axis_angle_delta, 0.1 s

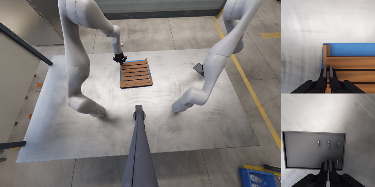R 379 -650 28, 0 0 -100, -78 -63 0, 2. L 512 146 64, 0 0 -100, 5 -100 0, 5. Camera -104 -3 800, 36 -2 -93, -6 -100 0

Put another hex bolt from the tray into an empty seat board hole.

right position: 0.0 0.1 0.3; rotation: 0.72 0.67 0.18 0.1; gripper: 0.0
left position: 0.0 0.0 -0.1; gripper: 0.0
